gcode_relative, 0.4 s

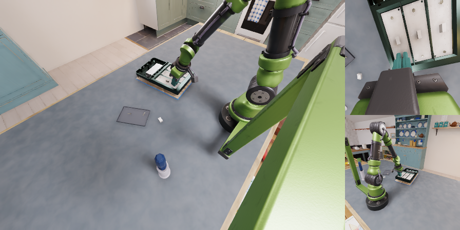R 361 57 67, 31 2 -95, 7 -100 0, 6. Camera 27 448 533, 36 -41 -84, -75 -67 0

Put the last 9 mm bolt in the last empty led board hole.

G91 G1 X0.3 Y-0.2 Z6.0 A0.0 B0.0 C0.0 S3.2
